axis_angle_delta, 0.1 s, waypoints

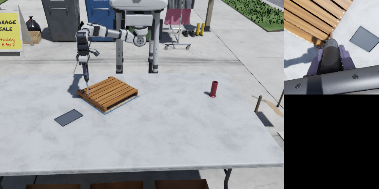R 686 -354 996, 0 0 -100, 100 -4 0, 34. Base. Camera 2082 -106 1727, -84 7 -54, 6 100 2

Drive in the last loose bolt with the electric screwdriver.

position: 0.5 0.5 0.0; rotation: -0.44 0.03 0.90 0.2; gripper: 2.0
base: 0.0 0.0 0.0
